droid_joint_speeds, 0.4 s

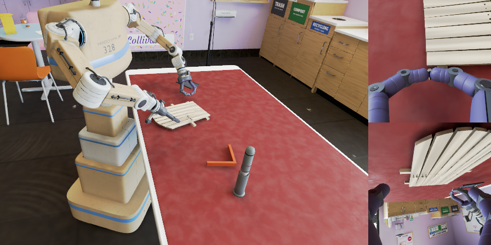R joints 71 40 -107 105 -15 -8 -9, 392 -57 107, 24 72 -65, -87 45 18, 110, tips 0 -64 146, 0 63 147. L joints 20 59 -46 98 -29 -8 139, 427 288 48, 52 -48 -71, -70 -71 -3, 1, tips 0 9 130, 0 -9 131. Torso joints 531. Base. Camera 693 -1058 758, -18 81 -56, 97 25 6

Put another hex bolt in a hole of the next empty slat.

[0.00, 0.00, 0.00, 0.00, 0.00, 0.00, 0.00, 0.13, 0.000, 0.000, 0.000, 0.000, 0.000, 0.000, -0.16, -0.15, 0.02, 0.04, 0.31, 0.01, -0.13, 1.00, 0.000, 0.000, 0.000, 0.000, 0.000, 0.000, 0.000, 0.000, 0.000, 0.000]
